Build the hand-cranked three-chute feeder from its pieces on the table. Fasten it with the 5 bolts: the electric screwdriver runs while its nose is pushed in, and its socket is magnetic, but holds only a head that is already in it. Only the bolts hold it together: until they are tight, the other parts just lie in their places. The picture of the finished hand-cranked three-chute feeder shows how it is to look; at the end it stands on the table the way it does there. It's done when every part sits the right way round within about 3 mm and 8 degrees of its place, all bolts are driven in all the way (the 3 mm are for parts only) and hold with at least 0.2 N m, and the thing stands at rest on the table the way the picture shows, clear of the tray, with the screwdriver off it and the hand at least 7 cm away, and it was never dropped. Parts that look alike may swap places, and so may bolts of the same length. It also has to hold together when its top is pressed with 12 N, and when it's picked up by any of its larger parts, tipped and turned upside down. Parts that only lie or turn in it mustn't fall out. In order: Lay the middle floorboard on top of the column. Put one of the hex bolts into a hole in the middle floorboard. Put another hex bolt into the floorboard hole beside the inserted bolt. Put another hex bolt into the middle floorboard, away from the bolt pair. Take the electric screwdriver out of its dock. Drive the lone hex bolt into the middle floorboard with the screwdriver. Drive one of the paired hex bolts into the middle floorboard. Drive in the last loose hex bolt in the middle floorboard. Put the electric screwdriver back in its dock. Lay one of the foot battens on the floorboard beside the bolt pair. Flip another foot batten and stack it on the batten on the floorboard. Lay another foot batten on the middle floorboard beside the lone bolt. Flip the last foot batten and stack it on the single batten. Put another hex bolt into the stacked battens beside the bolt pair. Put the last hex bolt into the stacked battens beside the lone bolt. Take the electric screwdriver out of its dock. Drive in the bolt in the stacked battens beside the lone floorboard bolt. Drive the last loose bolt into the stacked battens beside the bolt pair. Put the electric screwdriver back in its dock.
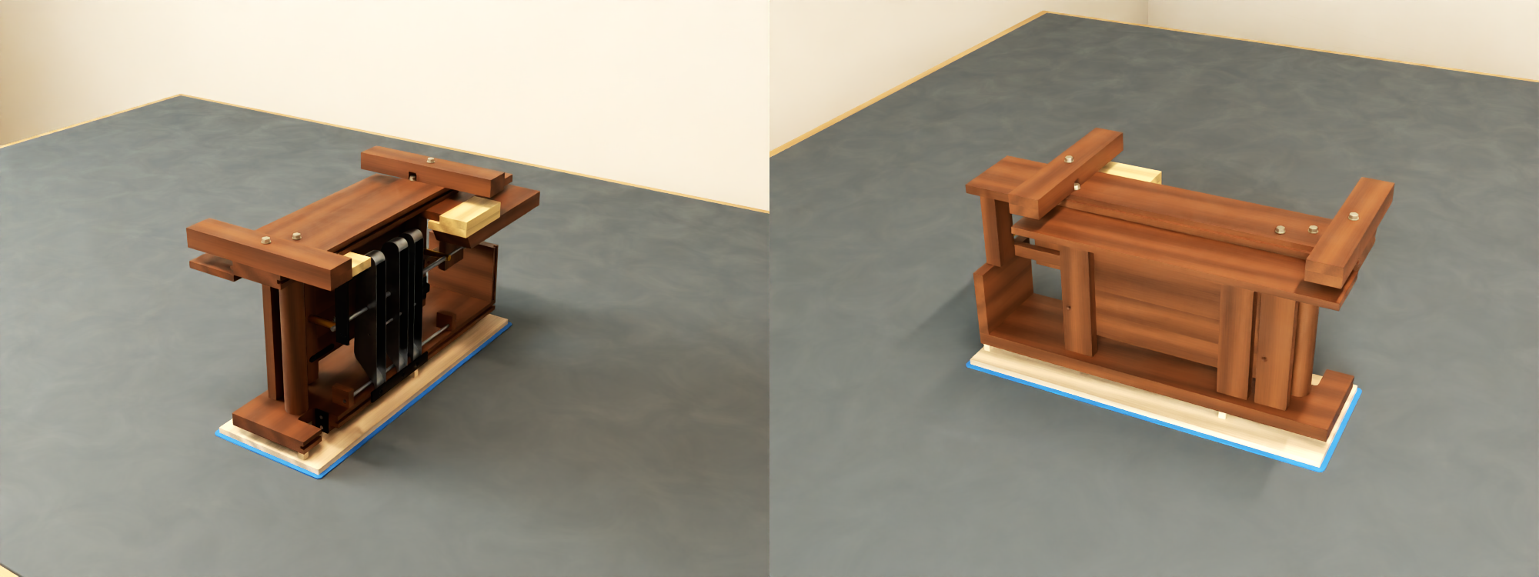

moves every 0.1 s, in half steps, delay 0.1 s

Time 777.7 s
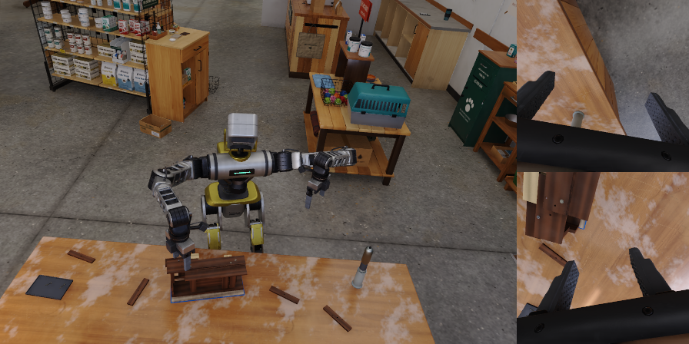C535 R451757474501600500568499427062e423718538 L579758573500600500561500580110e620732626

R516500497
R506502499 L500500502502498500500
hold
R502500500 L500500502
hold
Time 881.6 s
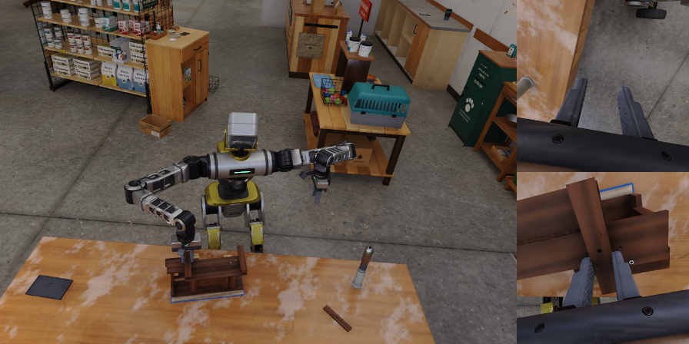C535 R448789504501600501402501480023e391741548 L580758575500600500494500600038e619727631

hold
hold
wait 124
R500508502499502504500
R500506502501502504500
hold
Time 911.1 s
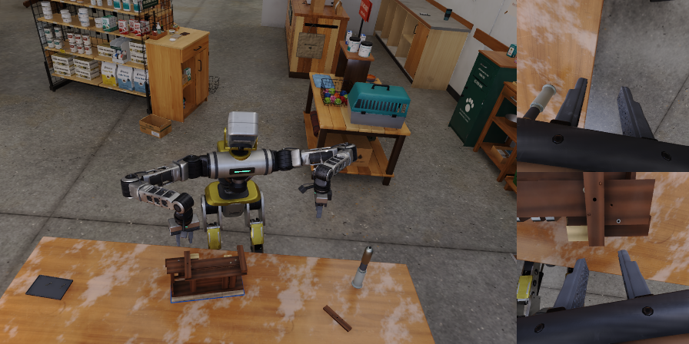C535 R443774517497600504410500456037e387736551 L583768559508600497510502599038e618724622

R467442588497446496500 L512560408493526487500e481492438
R468444584497448496500 L512560406493526487504
R475456566497460496500 L512556408493524487500
R482470542500472498500 L514554409494524489500
R492484520502486500500e491494516 L514552409492526489500
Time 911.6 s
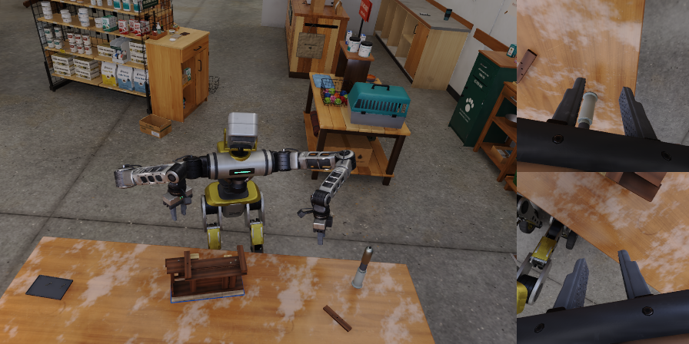C535 R435760537500600499437499422037e377736565 L587784534517598490533504594042e613723604

R497494507 L512552410492526489500e471510438
L511554412493526487500
L511556414493526487504
L513562414494526489500
L515560413494526489500
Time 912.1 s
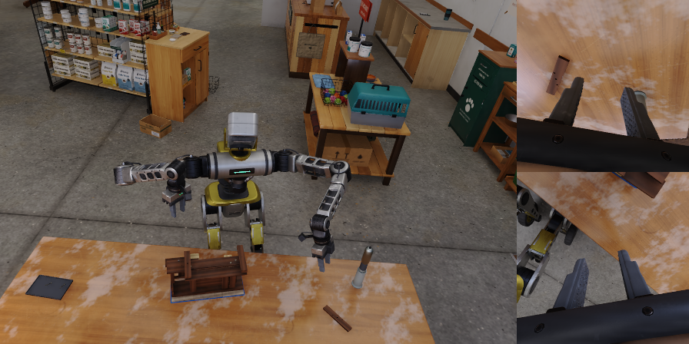C535 R434758539500600500440500420037e376735567 L590801508524595480557503582046e603730584

L513556414493526487500
L509550414493524487500
L507542423494520491500
L503536436494518493500
L500524457495512495500
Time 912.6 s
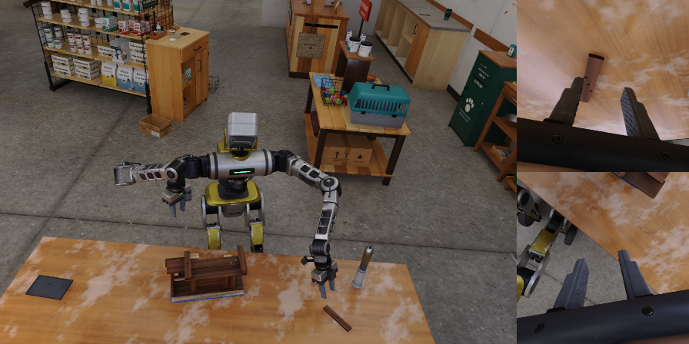C535 R434758539500600500440500420037e376735567 L593813489528592471572500570046e594739573

L498510478
L500502492498502498500
hold
L500500500500500500500
hold
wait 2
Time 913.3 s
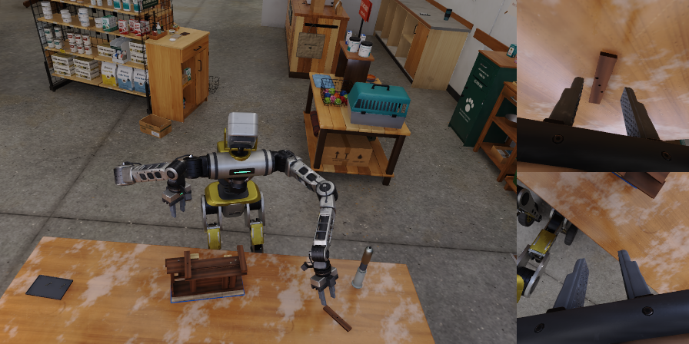C535 R434758539500600500440500420037e376735567 L593816485529591469575499566046e590743569

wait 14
L500502500
L504510497
L509520492
L514536487
L517548484500500502500
L513544485
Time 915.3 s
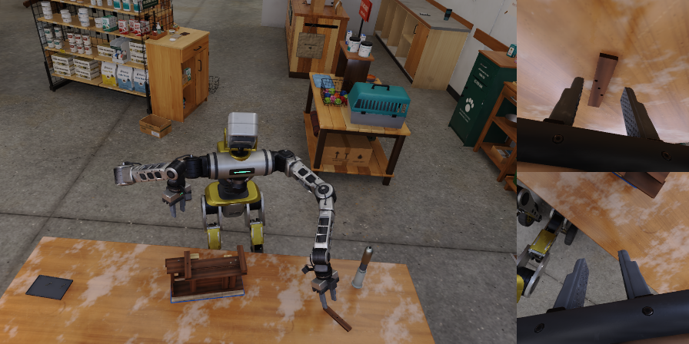C535 R434758539500600500440500420037e376735567 L595821483528591469575500566046e586749567

L510532488
L504518491
L503512495
hold
hold
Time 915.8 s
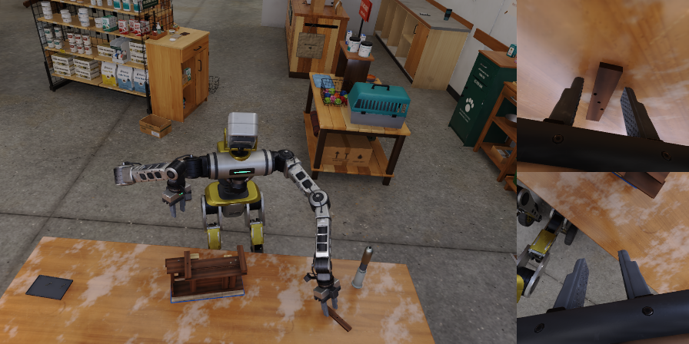C535 R434758539500600500440500420037e376735567 L597828481528591469575500566046e583754566

L500500500500500500460
L502500500500500500460
L500500500500500500466
hold
hold
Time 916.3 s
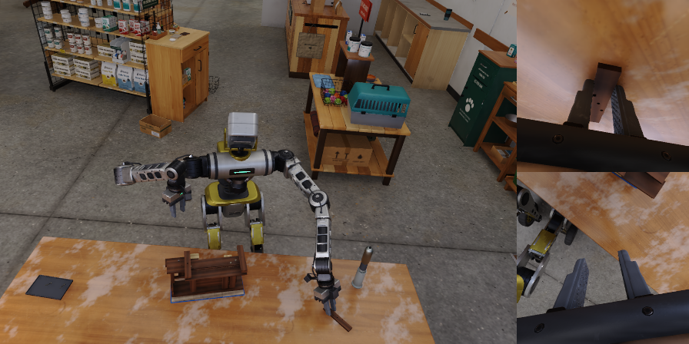C535 R434758539500600500440500420037e376735567 L597828481528591469575500566023e583754566

hold
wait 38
R502500500500500498500 L500492500
R507500496502502498500 L498478500
R520500488509508494500 L496462501
R533502473518514486500 L494454501501500504500
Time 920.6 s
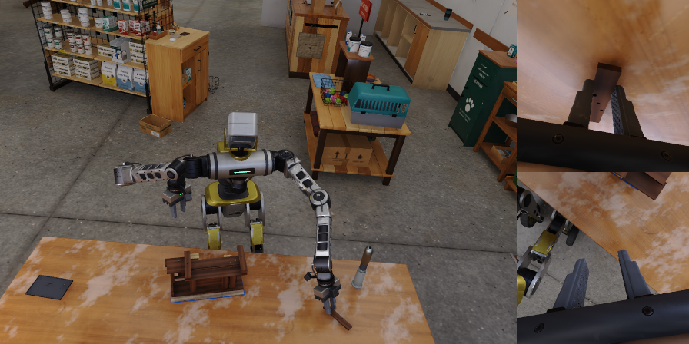C535 R435758538501600501439502421037e376735566 L597825481528591469575500566023e584753566

R549504460525522481500 L480454502498500513500
R568504452530530476500 L458460504497498523500
R579502445533534473500 L438458504495498536500
R580502439535536472500 L424450507493496546500
R579500437537536472500 L414440507492496553500e534480526
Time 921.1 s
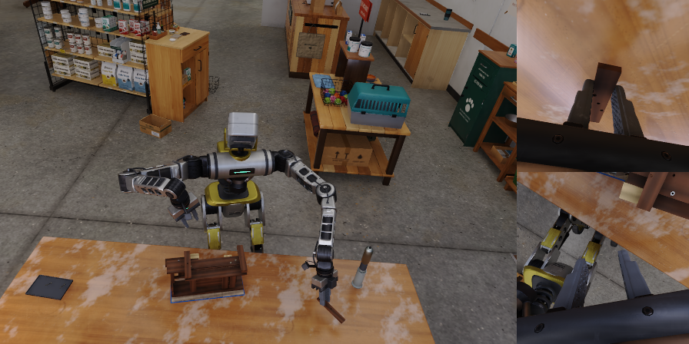C535 R454759524528592527424538447037e387734553 L584811482505594465571522567023e591745571

R580500439535534471509e546518454 L407434506491496555500
R578504439535536471500 L404434509491496557500e530494527
R575508436537536470500 L403438514491498557500
R576500434535536471500 L402430510489498557500
R578502433535536471500 L404436509491496557500
